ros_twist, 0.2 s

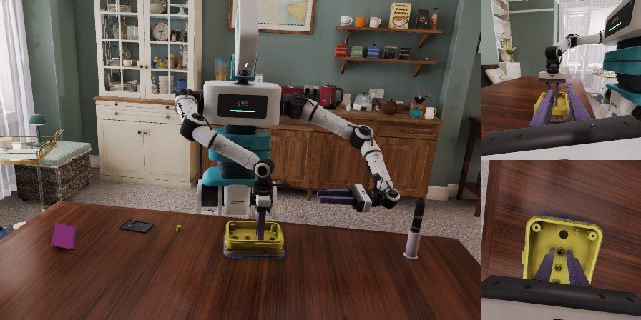R 461 71 47, 0 0 -100, 100 -1 0, 30. L 419 297 188, 0 -100 0, -98 0 18, 36. Base. Camera 1744 -77 718, -96 5 -29, 4 100 4

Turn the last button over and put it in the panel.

right_twist: {linear: {x: -0.001, y: 0.000, z: 0.115}, angular: {x: 0.00, y: 0.00, z: 0.00}}
right_gripper: {position: 0.030}
left_twist: {linear: {x: 0.000, y: 0.000, z: 0.000}, angular: {x: 0.00, y: 0.00, z: 0.00}}
left_gripper: {position: 0.036}
cmd_vel: {linear: {x: 0.000, y: 0.000}, angular: {z: 0.00}}
